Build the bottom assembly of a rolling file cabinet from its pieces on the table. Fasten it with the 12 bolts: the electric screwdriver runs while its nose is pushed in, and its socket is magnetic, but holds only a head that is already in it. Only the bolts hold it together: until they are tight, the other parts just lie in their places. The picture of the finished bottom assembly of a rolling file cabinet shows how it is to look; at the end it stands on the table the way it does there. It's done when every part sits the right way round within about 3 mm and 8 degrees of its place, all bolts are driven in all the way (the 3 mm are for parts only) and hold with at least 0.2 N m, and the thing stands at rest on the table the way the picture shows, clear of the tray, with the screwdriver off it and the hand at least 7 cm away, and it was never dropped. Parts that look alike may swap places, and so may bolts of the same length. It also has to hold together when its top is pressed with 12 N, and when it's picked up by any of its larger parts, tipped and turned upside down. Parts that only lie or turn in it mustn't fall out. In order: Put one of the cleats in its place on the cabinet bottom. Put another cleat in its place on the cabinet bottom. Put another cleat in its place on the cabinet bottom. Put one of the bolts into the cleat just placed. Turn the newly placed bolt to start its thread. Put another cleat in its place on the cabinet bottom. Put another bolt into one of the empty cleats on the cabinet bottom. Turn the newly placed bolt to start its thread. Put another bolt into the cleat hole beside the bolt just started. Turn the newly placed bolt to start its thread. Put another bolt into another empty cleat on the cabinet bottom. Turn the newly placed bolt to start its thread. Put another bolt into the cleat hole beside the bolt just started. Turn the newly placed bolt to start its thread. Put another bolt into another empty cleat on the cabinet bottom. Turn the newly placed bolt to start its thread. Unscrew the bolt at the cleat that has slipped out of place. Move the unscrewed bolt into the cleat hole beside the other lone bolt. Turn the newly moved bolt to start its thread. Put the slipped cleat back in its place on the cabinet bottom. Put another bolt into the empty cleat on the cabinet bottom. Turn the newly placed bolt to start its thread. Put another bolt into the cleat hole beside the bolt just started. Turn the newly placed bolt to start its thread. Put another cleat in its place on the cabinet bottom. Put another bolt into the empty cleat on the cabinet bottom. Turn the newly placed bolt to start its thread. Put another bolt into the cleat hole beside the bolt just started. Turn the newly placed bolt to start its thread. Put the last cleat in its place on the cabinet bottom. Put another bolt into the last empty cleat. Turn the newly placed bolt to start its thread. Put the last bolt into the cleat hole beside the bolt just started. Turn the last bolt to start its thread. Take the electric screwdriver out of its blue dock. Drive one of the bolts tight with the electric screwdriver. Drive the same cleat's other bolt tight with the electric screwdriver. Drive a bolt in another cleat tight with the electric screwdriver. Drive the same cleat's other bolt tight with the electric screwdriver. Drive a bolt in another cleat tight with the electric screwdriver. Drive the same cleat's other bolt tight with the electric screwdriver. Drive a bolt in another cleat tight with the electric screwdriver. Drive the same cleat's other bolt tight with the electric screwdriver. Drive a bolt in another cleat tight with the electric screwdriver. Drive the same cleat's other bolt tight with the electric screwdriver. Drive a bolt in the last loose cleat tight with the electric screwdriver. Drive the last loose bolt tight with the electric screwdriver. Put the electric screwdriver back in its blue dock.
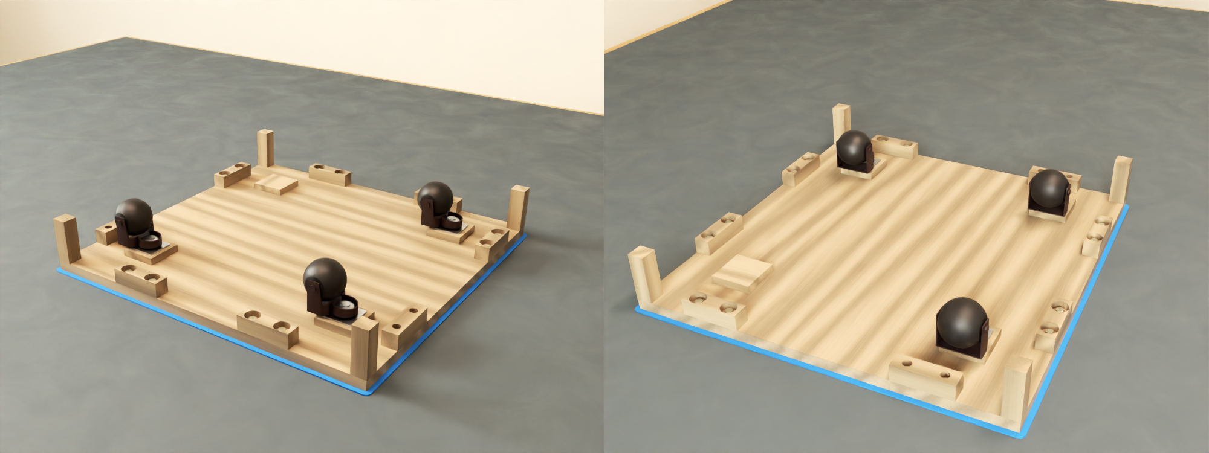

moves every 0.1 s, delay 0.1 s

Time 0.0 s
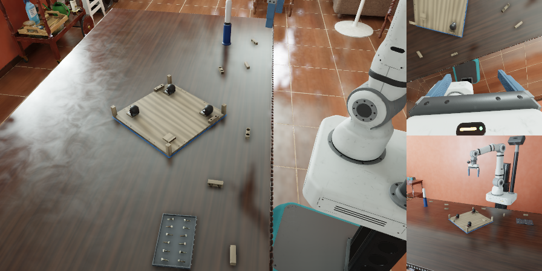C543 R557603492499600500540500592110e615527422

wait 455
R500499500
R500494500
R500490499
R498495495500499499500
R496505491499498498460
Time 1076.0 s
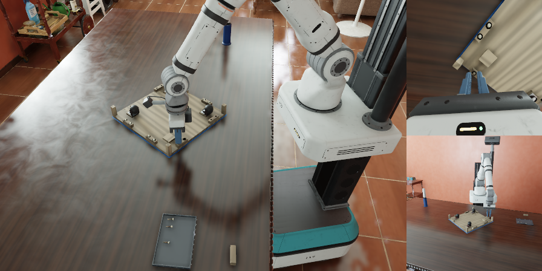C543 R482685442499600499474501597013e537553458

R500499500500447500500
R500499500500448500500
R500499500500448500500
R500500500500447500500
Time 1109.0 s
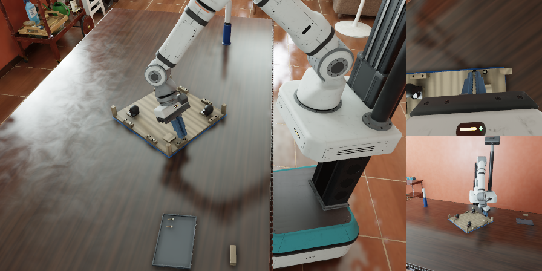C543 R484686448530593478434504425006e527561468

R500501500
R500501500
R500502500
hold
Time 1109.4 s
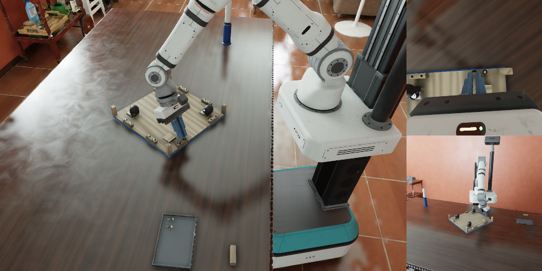C543 R484687448530593478434504425006e527561468

R500502500
hold
R500500500
hold
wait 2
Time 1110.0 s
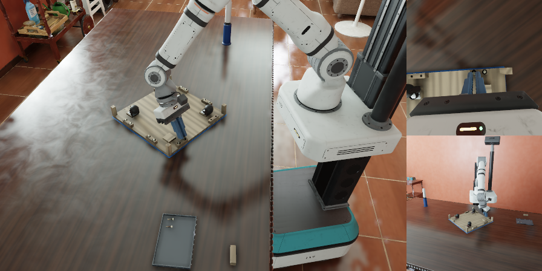C543 R484687448530593478434504425006e527561468

hold
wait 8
R501499500
R501498500
hold
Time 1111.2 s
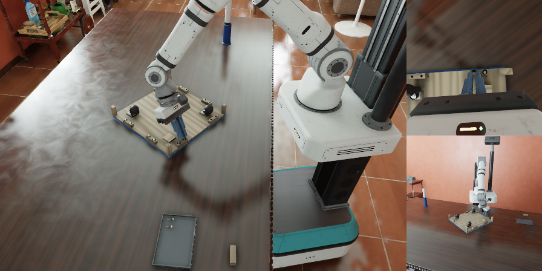C543 R484686448530593478434504425006e527561468

hold
R500500499
R500501499
R501502500
hold
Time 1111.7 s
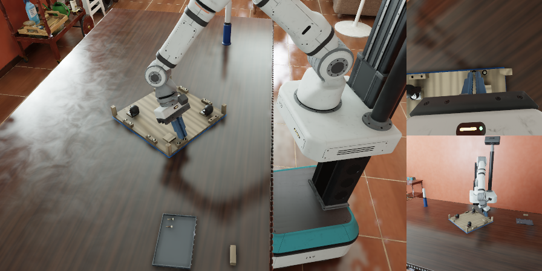C543 R484687448530593478434504425006e527561468

R501501500
hold
R500502501
R500503501
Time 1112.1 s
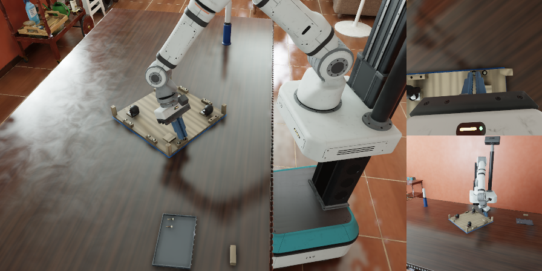C543 R485687448530593478434503425006e527561468

hold
hold
hold
hold
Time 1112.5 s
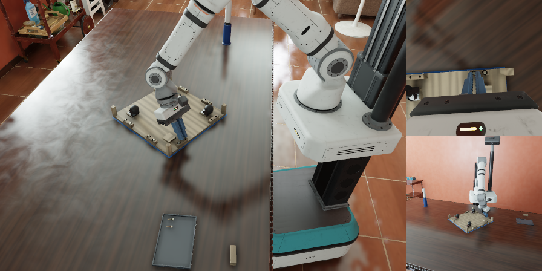C543 R484688448530593478434503425006e527561468

hold
hold
hold
hold
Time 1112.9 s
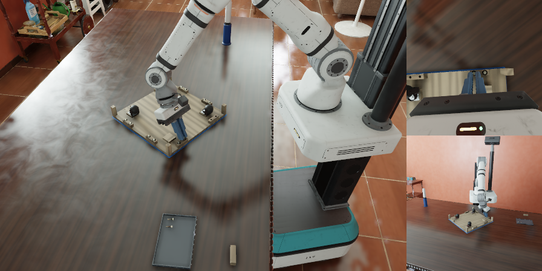C543 R484688448530593478434503425006e527561468

hold
hold
hold
R500499501499500499500
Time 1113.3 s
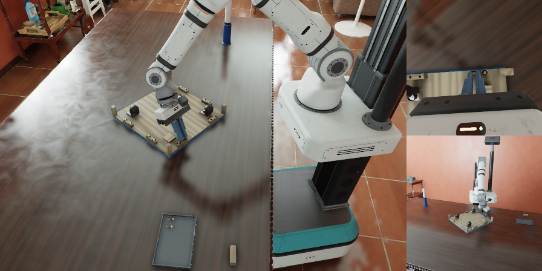C543 R484688448530593478434503425006e527561468

hold
R500500501500500500507
R501500501500500500500
hold
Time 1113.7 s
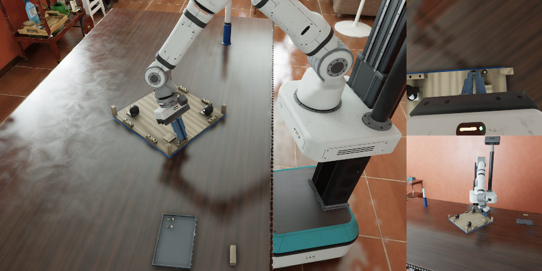C543 R484688448530593477434503425007e527562469

hold
hold
hold
hold
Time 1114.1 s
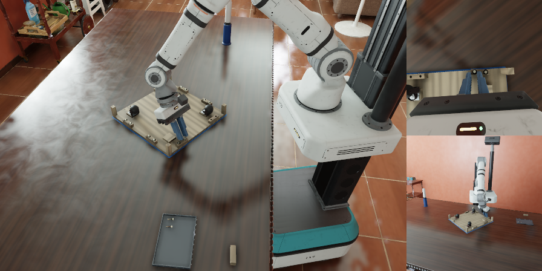C543 R485688448531592477434503425013e527562469

hold
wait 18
R500499500500501500503
R500497499501502501500
R500496499502503502500
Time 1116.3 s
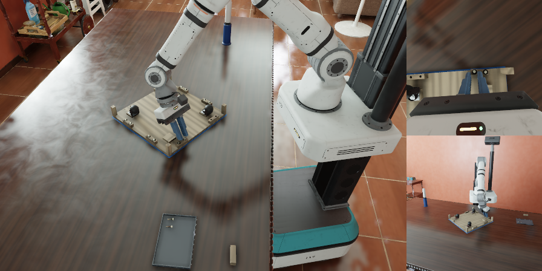C543 R484687448530593477433503426016e527561469

R501497499503505504500
R501499499504508505500
R501499498506510506500
R501499498507511507500
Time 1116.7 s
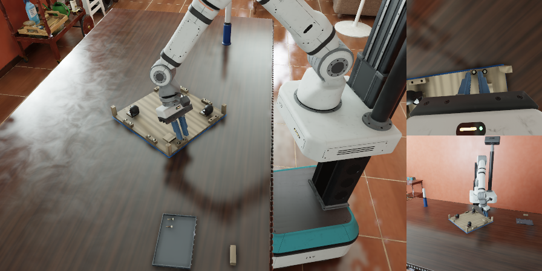C543 R485686448521596480425503434016e531557467

R501498498508512508500
R501498499508513507500
R501499498508512506500
R501499499507511505500
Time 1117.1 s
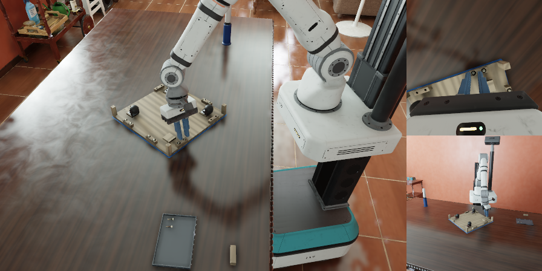C543 R485686447508599489414501448016e536553464

R502499499507509505500
R502499499506508504500
R501499499505506503500
R501499500504505502500
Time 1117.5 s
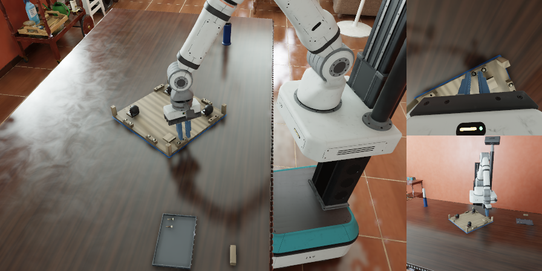C543 R486685447501600497409500459016e538551461

R501499500503504501500
R501500500501510500500
R500500501500522500500
R500500501500532500500
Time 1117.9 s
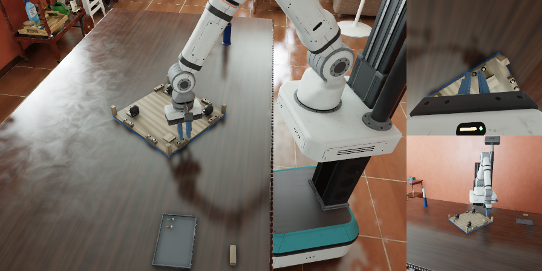C543 R486685447500600499404500471016e539551461

R500500500500535500500
R501500499500527500500
R501500500500513500500
hold
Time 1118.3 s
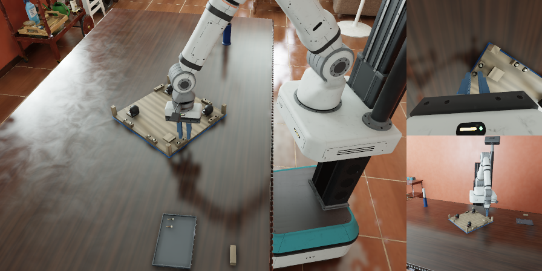C543 R486685447500600499401500513016e539551461

hold
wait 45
R500500500500500500494
hold
R500501500501500500494
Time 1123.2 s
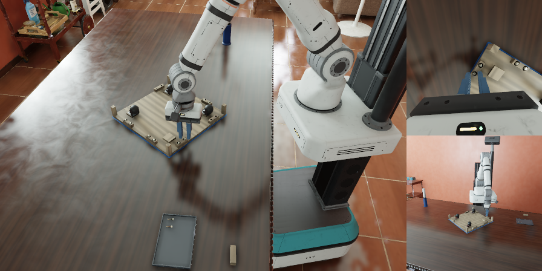C543 R486686447500600499401500514012e539551461

R500502500501500500497
R500502500
R500502500500501500497
R500501500500500500497
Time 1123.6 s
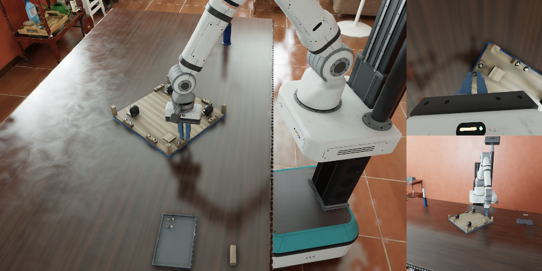C543 R486686447500600500401500514004e538551460

R500501499
hold
R500501500
hold
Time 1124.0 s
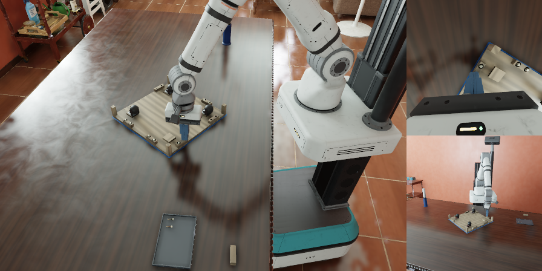C543 R486687447500600500401500514000e538552460

R500501500
R500500500
hold
hold
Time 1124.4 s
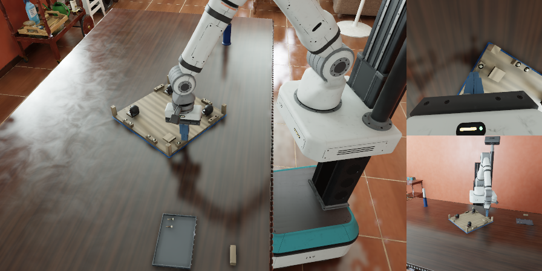C543 R486687447500600500401500514000e538552460

hold
hold
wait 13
R500501500
hold
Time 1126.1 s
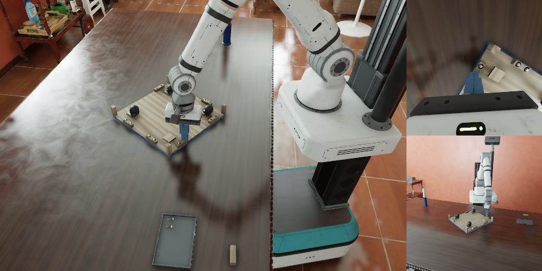C543 R486687447500600500401500514000e538552460

R498502501
R497502501
hold
R500502500500495500500
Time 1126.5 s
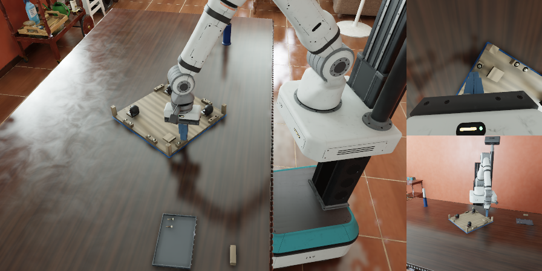C543 R485687447500600500401500514000e538552460

R500502500500478500500
R500502500500463500500
R500502500500456500500
R501502500500455500500
